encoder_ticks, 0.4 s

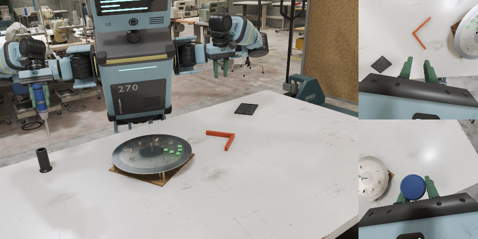R joints 122 87 -60 133 -89 90 -139, 425 -375 277, 50 4 -87, 9 -100 0, 34. L joints 136 73 -70 128 -64 113 65, 349 329 284, 0 0 -100, 5 -100 0, 30. Torso joints 347. Base. Camera 1590 -97 645, -90 17 -39, 21 98 -6
3433,3033,1363,3557,1032,3070,469,34,3594,2876,1254,3508,1324,3334,2785,30,347,0,0,2048

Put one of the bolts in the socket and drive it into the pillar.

3437,3033,1366,3563,1035,3074,474,0,3594,2884,1256,3512,1326,3333,2782,30,347,-6,3,2059
